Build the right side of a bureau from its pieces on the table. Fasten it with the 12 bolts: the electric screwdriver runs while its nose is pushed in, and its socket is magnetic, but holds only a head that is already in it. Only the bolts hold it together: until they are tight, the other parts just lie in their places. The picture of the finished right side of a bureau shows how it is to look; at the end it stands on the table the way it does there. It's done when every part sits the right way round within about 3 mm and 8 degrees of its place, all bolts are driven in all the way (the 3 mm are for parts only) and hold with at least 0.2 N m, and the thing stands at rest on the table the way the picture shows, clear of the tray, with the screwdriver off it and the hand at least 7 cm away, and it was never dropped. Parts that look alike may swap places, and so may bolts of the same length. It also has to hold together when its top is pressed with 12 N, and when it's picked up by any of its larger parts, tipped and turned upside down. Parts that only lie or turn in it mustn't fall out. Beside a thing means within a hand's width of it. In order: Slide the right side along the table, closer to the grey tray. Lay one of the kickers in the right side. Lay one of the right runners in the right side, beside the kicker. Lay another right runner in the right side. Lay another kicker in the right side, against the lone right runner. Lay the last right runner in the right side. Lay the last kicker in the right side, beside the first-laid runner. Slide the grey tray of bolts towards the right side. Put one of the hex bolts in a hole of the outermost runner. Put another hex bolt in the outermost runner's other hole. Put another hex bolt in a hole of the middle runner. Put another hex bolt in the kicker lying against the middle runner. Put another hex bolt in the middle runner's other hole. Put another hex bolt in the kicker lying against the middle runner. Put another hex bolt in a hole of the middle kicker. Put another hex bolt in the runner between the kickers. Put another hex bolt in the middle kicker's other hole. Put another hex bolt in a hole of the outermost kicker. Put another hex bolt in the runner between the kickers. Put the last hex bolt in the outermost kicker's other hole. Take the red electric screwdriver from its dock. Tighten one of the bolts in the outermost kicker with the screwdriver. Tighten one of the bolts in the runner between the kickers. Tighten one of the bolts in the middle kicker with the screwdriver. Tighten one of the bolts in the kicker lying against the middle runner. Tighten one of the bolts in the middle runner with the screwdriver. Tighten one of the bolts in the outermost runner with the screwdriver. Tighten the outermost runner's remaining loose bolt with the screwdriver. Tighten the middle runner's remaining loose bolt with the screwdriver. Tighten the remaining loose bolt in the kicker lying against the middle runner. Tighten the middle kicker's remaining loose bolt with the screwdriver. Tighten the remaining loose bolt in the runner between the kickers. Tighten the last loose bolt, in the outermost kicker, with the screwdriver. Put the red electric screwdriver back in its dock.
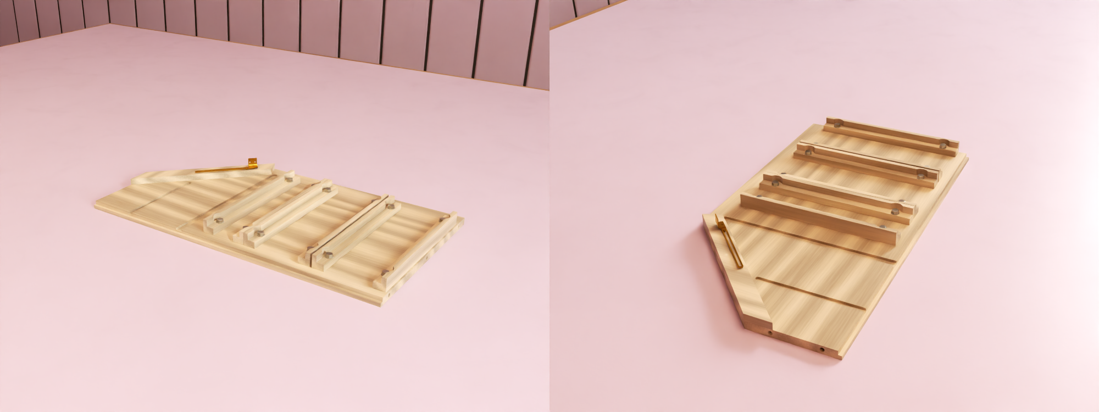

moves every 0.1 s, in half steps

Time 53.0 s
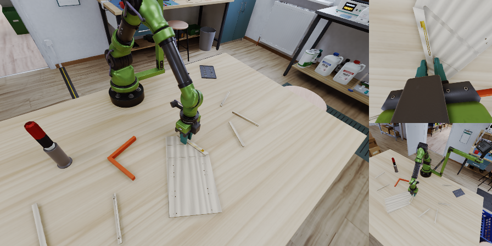C549 R514646354500600500436500423016e474532389

hold
hold
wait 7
R499500502
R495498515
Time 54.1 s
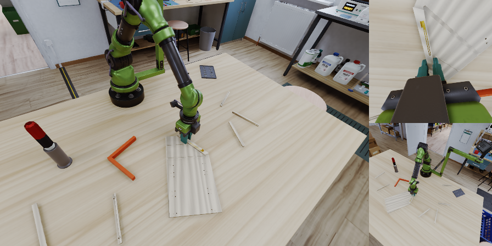C549 R514646354500600500436500423016e474532389

R493498530
R491500539
R489500542
R490500544
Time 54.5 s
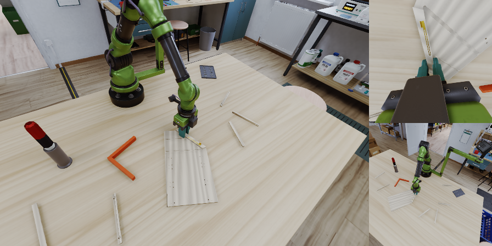C549 R512646363500600500436500423016e473529393

R489500542
R489498542
R490500544
R490500544
